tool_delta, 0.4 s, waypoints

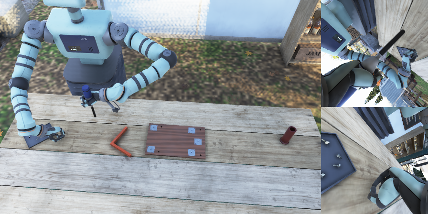R -530 1128 704, 17 97 -19, 74 1 68, 0, tips 15 34 90, 16 45 91, 6 37 57. L -378 884 742, -81 16 -57, 55 -16 -82, 0, tips 31 -53 87, 17 -30 63, 5 -28 61. Base. Camera 1905, 0 77 64, 100 0 0

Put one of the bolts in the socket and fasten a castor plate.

R490510480503478509501t499501499i500500499m500500500 L499500500500501500500t497490494i500494479m500491485 B500500500
